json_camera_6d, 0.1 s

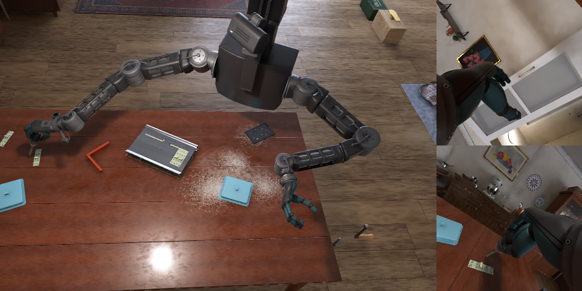R -838 -34 1484, -59 47 66, -80 -32 -50, 26, tips 15 28 123, 21 67 125, 5 71 124, -12 65 122. L 320 260 1172, 70 61 -37, 71 -53 46, 75, tips 15 -2 125, 21 -92 126, 4 -92 125, -12 -92 122. Base. Camera 1419, 8 -59 -80
{"right": {"position": [-0.838, -0.034, 1.484], "rotation": [0.025, 0.826, -0.564, -0.804, -0.319, -0.503], "gripper": 0.026, "thumb": [0.015, 0.028, 0.123], "index": [0.021, 0.067, 0.125], "middle": [0.005, 0.071, 0.124], "ring": [-0.012, 0.065, 0.122]}, "left": {"position": [0.320, 0.260, 1.172], "rotation": [-0.082, 0.590, 0.803, 0.709, -0.532, 0.463], "gripper": 0.075, "thumb": [0.015, -0.002, 0.125], "index": [0.021, -0.092, 0.126], "middle": [0.004, -0.092, 0.125], "ring": [-0.012, -0.092, 0.122]}, "base": [0.000, 0.000, 0.000]}

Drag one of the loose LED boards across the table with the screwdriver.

{"right": {"position": [-0.838, -0.035, 1.483], "rotation": [0.025, 0.826, -0.563, -0.802, -0.320, -0.504], "gripper": 0.011, "thumb": [0.018, 0.061, 0.109], "index": [0.020, 0.046, 0.118], "middle": [0.005, 0.059, 0.120], "ring": [-0.012, 0.065, 0.122]}, "left": {"position": [0.320, 0.260, 1.172], "rotation": [-0.082, 0.590, 0.803, 0.709, -0.532, 0.463], "gripper": 0.075, "thumb": [0.015, -0.002, 0.125], "index": [0.021, -0.092, 0.126], "middle": [0.004, -0.092, 0.125], "ring": [-0.012, -0.092, 0.122]}, "base": [0.000, 0.000, 0.000]}
